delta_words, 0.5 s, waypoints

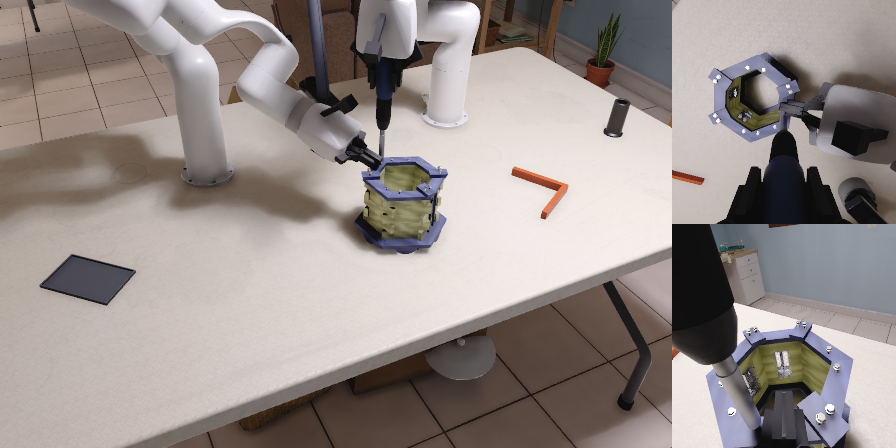R 67 656 1053, 83 36 -42, -49 11 -87, 0. L 91 485 1064, 0 100 1, -95 0 32, 34. Camera 1572, 0 62 79, 100 0 0

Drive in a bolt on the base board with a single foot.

R left 3 down 8 away 1 tipaway 1 tipleft 1 open 1 L right 2 tipaway 0 close 34
